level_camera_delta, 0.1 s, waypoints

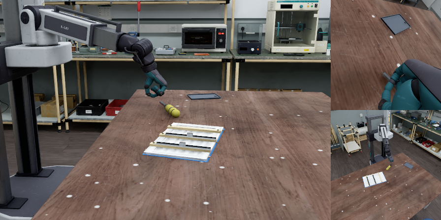R -58 364 1541, -27 96 -9, 87 28 41, 0, tips 18 43 103, 20 54 102, 7 32 72, -8 29 65, -17 31 58. Base. Camera 1165, 0 26 97, 100 0 0

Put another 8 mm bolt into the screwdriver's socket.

R518500503505508514501t500504497i501498498m500500499r499500498l500500500 B500500500
